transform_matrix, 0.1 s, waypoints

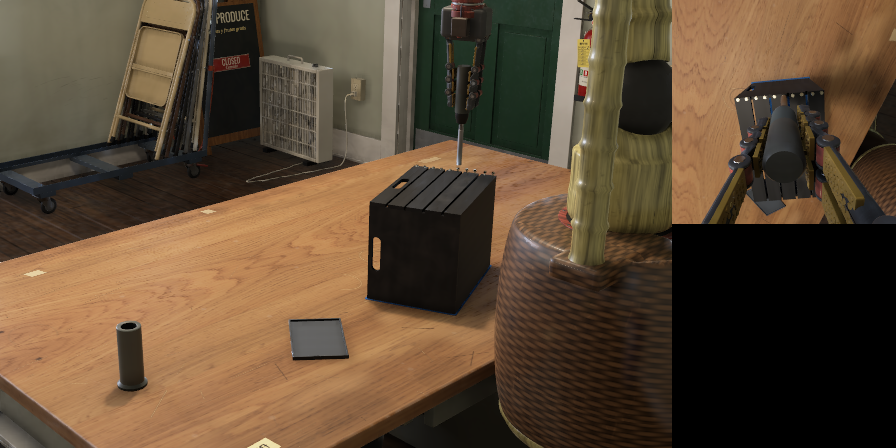R 549 -259 357, -1 0 -100, -94 -34 0, 30. Base. Camera -644 1264 778, 67 -66 -34, -70 -72 1
matrix: 0.345 -0.939 -0.005 0.549 -0.939 -0.345 0.001 -0.259 -0.003 0.005 -1.000 0.357; gripper: 0.030
base: 0.000 0.000 0.000

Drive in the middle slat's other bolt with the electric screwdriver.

matrix: 0.341 -0.940 -0.005 0.549 -0.940 -0.341 -0.005 -0.258 0.003 0.006 -1.000 0.357; gripper: 0.015
base: 0.000 0.001 0.000
